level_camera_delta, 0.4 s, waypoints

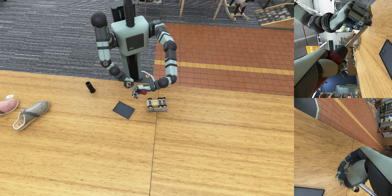R -143 872 573, 3 90 -44, 80 24 55, 0, tips 15 34 91, 16 43 91, 6 36 58, -9 35 52. L -81 806 464, -54 64 -55, 84 43 -32, 0, tips 15 -54 98, 18 -65 105, 4 -33 102, -10 -49 102. Base. Camera 983, -1 87 49, 100 1 0

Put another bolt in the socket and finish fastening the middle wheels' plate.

R496505504500500500500t500501500i501498499m500500500r500500500 L500499500500500500500t502476482i500508500m501507496r500499500 B500500500
